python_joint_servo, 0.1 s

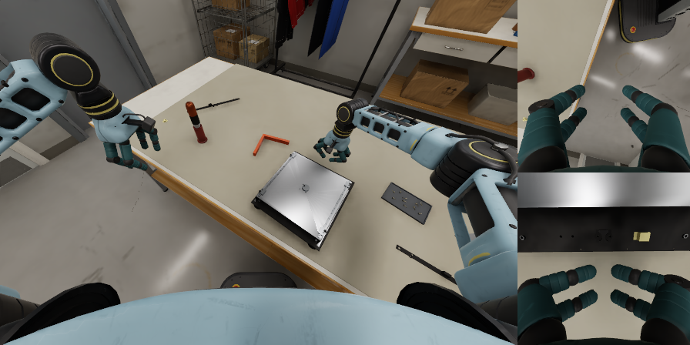R joints 79 38 -94 62 88 -75 -28, 579 -284 50, 0 1 -100, 61 79 0, 16, tips 19 -16 109, 19 16 109, -19 16 109, -19 -16 109. L joints 77 69 -61 114 92 -107 34, 422 303 251, 0 1 -100, -98 18 0, 50, tips 19 33 131, 19 -33 131, -19 -33 131, -19 33 131. Torso joints 667. Base. Head 0 55. Camera 126 0 596, 57 0 -82, 0 -100 0
right.servo_j([1.373, 0.665, -1.649, 1.084, 1.530, -1.316, -0.489])
right.gripper.move(0.016)
right.move_thumb(0.019, -0.016, 0.109)
right.move_index(0.019, 0.016, 0.109)
right.move_middle(-0.019, 0.016, 0.109)
right.move_ring(-0.019, -0.016, 0.109)
left.servo_j([1.336, 1.207, -1.058, 1.991, 1.611, -1.870, 0.588])
left.gripper.move(0.050)
left.move_thumb(0.019, 0.033, 0.131)
left.move_index(0.019, -0.033, 0.131)
left.move_middle(-0.019, -0.033, 0.131)
left.move_ring(-0.019, 0.033, 0.131)
torso.move(0.667)
base.move(0.000, 0.000, 0.000)
head.move(-0.001, 0.961)

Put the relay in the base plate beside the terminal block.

right.servo_j([1.380, 0.642, -1.639, 1.015, 1.536, -1.329, -0.535])
left.move_thumb(0.018, 0.033, 0.131)
left.move_middle(-0.019, -0.034, 0.131)
